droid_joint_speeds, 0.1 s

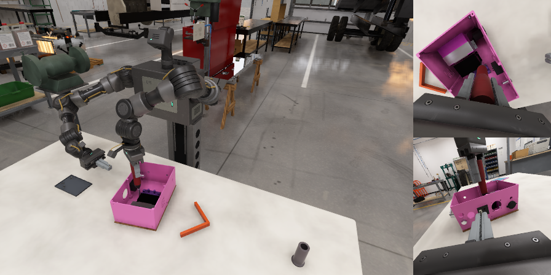R joints 64 43 -95 99 -4 30 -122, 500 -50 126, 0 99 -16, 100 0 0, 2. L joints 119 13 -126 104 -57 19 -31, 514 133 184, 1 2 -100, -50 -87 -2, 35. Torso joints 687. Base. Camera 1080 709 838, -78 -35 -53, -43 90 4

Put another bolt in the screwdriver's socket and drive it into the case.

[0.00, 0.00, 0.00, 0.00, 0.00, 0.00, 0.00, 1.00, -0.03, -0.01, -0.01, -0.03, 0.01, -0.02, -0.02, 0.80, 0.000, 0.000, 0.000, 0.00]
